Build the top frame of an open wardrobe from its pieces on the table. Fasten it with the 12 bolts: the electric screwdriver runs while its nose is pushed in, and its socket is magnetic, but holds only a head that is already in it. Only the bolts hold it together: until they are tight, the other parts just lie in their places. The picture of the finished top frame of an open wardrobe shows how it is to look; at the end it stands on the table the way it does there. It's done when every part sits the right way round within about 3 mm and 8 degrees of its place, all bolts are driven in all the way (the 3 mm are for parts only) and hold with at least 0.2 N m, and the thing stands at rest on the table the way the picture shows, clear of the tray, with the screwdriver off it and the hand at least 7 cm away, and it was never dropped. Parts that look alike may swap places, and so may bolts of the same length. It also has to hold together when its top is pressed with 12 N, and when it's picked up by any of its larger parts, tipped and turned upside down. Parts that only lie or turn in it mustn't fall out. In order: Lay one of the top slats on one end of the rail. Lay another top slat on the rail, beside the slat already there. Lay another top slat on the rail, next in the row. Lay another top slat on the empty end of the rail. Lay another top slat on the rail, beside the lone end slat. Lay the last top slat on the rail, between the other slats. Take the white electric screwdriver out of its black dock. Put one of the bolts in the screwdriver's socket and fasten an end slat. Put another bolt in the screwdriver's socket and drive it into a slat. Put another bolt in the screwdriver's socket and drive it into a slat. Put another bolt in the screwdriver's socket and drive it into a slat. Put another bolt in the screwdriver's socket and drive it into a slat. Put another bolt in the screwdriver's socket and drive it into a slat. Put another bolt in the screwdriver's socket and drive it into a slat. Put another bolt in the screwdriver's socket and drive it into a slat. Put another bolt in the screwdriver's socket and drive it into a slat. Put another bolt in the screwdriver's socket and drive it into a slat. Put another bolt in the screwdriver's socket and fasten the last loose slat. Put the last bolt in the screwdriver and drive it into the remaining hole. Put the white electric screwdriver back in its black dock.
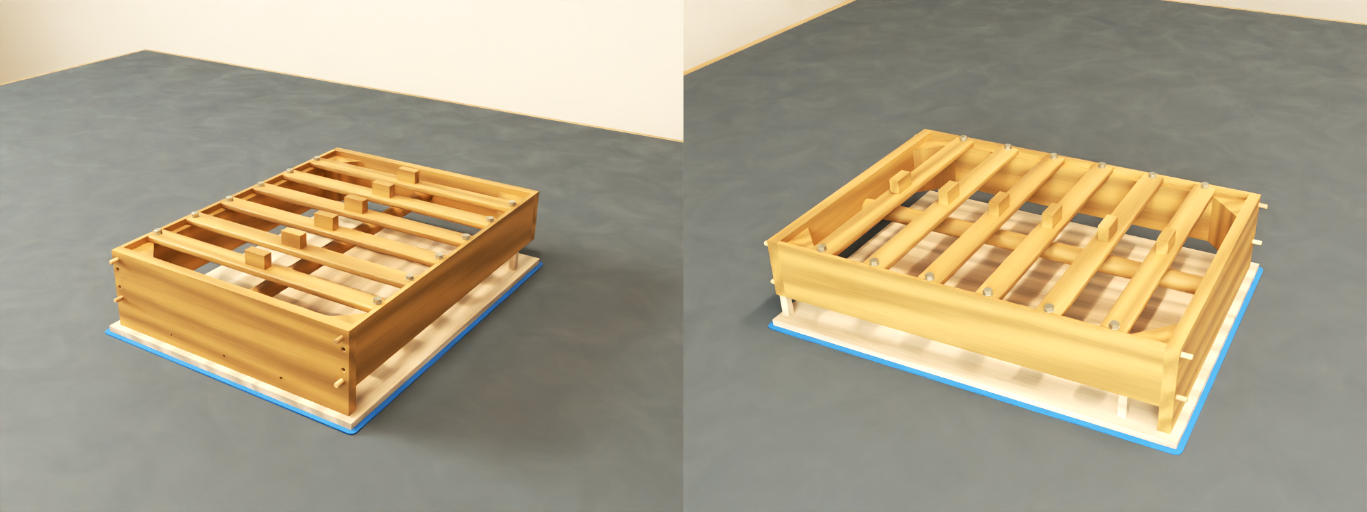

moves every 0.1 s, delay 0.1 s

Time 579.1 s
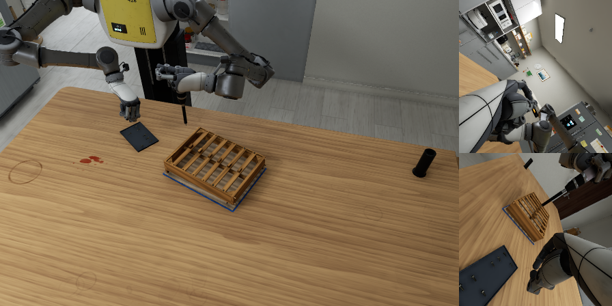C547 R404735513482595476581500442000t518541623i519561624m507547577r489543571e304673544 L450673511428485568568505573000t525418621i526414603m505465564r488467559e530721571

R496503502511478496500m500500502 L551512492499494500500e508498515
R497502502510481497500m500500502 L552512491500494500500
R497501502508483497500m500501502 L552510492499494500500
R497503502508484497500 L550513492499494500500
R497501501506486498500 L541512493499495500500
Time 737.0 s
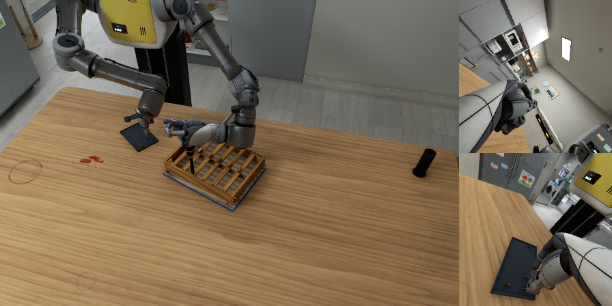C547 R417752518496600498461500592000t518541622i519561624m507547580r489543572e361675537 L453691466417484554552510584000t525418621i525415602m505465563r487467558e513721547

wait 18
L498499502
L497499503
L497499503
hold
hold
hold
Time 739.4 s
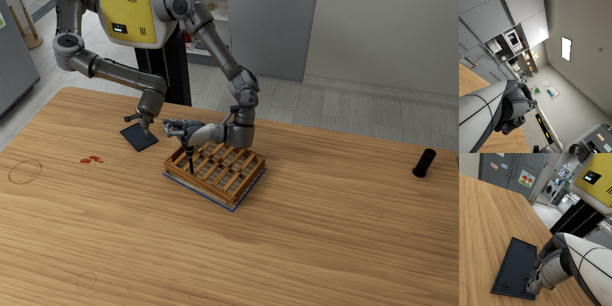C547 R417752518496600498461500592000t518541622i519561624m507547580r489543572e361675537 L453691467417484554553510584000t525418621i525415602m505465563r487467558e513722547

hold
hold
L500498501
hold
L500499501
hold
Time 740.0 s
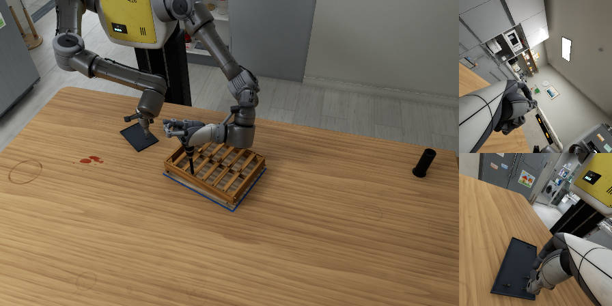C547 R417752518496600498461500592000t518541622i519561624m507547580r489543572e361675537 L453691466417484554553510584000t525418621i525415602m505465563r487467558e513722547

L499500502
hold
L499500502
hold
hold
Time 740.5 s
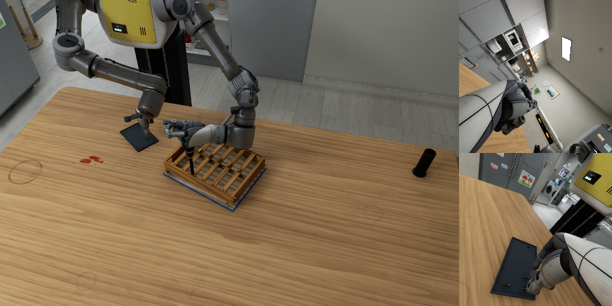C547 R417752518496600498461500592000t518541622i519561624m507547580r489543572e361675537 L453692466417484554553510584000t525418621i525415602m505465563r487467558e513722547

L499499502
hold
hold
hold
hold
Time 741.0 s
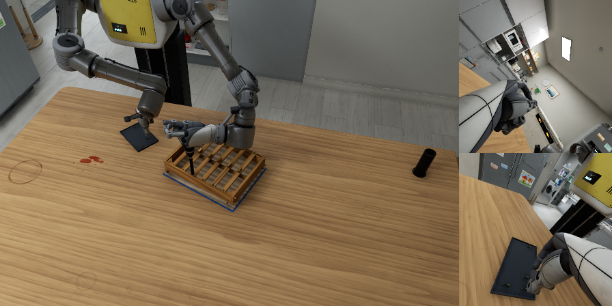C547 R416752518496600498461500592000t518541622i519561624m507547580r489543572e361675537 L453692466417484554553511584000t525418621i525415602m505465563r487467558e513722547

hold
hold
hold
hold
hold
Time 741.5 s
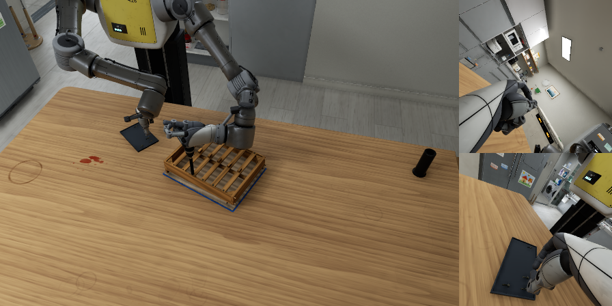C547 R417752518496600498461500592000t518541622i519561624m507547580r489543572e361675537 L453692466417484554553511584000t525418621i525415602m505465563r487467558e513722547

hold
hold
hold
hold
hold
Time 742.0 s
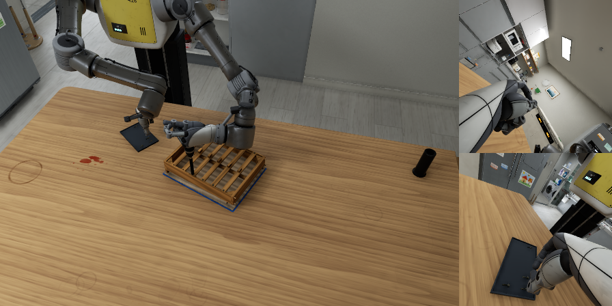C547 R417752518496600498461500592000t518541622i519561624m507547580r489543572e361675537 L453692466417484554553511584000t525418621i525415602m505465563r487467558e513722547

hold
hold
hold
hold
hold
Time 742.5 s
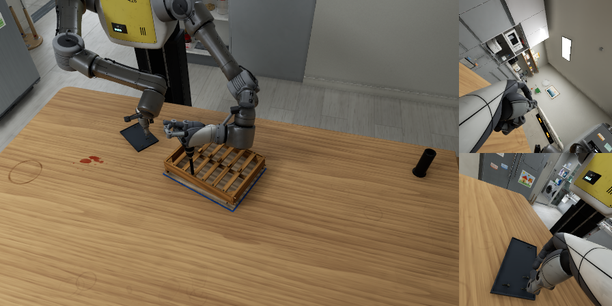C547 R417752518496600498461500592000t518541622i519561624m507547580r489543572e361675537 L453692466417484554553511584000t525418621i525415602m505465563r487467558e513722547

hold
L498499501
L498500502
L498500502
L498501502
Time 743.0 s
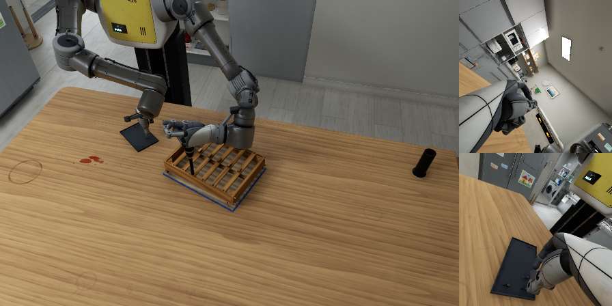C547 R416752518496600498461500592000t518541622i519561624m507547580r489543572e361675537 L453692467417484554553511584000t525418621i525415602m505465563r488467558e513722547

L499502501
L499502501
L499502501
L499502502
L499502502
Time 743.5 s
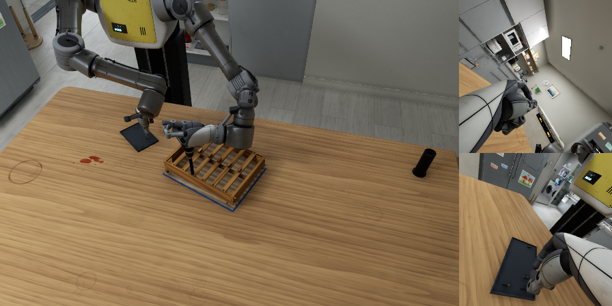C547 R416752518496600498461500592000t518541622i519561624m507547580r489543572e361675537 L452693467417485554553511584000t525418621i525415602m506465563r488467558e513722547

L499502501
hold
L500502501
L500502501
hold
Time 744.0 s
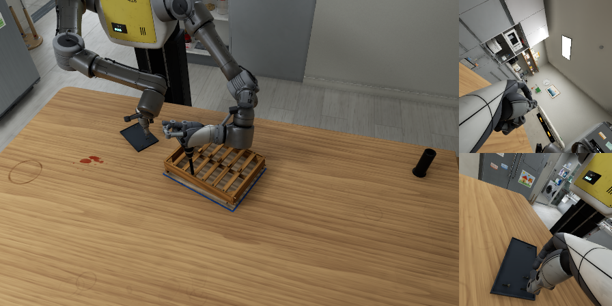C547 R416752518496600498461500592000t518541622i519561624m507547580r489543572e361675537 L452693467417486554553511584000t525418620i525415602m506465563r488467558e513722547

hold
hold
L500502501
hold
hold
